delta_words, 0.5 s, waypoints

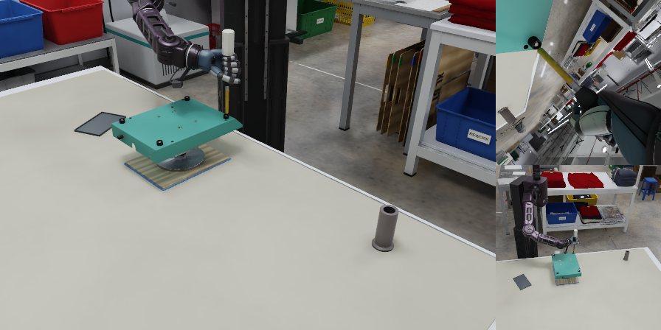R -23 440 1163, 61 7 -79, 77 18 61, 0, tips 29 54 86, 17 32 56, 5 30 57, -8 27 53, -18 26 51. Base. Camera 705, 0 51 86, 100 -1 0

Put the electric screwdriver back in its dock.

R left 1 up 9 tipaway 0t500502499i501506491m499510494r499511493l500509487 B500500500
